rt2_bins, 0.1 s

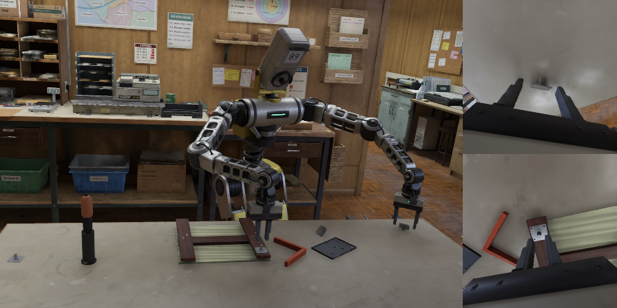R 500 -322 843, 0 0 -100, -34 -94 0, 22. L 560 361 789, 0 0 -100, -85 -52 0, 66. Base. Camera 1575 -1142 1515, -81 51 -28, 51 85 6

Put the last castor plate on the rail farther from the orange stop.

0 128 128 128 128 128 128 204 128 128 127 128 128 128 103 128 128 128
